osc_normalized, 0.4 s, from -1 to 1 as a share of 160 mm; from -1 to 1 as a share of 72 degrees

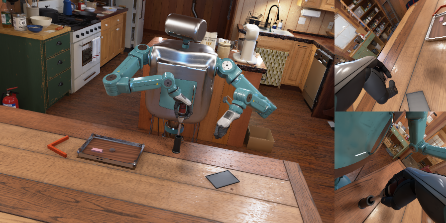R 285 49 224, 3 -2 -100, -24 97 -3, 25, tips 16 26 124, 24 66 125, 6 66 124. L 475 251 242, 0 0 -100, -86 51 0, 2, tips 18 -35 107, 18 -60 108, 7 -43 74. Base. Camera 1663 115 911, -89 -9 -44, -16 98 12

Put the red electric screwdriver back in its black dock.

[0.000, 0.000, -0.042, 0.000, 0.000, 0.000, 0.78, 0.000, 0.000, 0.000, 0.000, 0.000, 0.000, 0.000, 0.000, 0.000, 0.000, 0.000, 0.000, 0.000, 0.000, 0.000, 0.96, 0.000, 0.000, 0.000, 0.000, 0.000, 0.000, 0.000, 0.000, 0.000, 0.000, 0.000, 0.000]
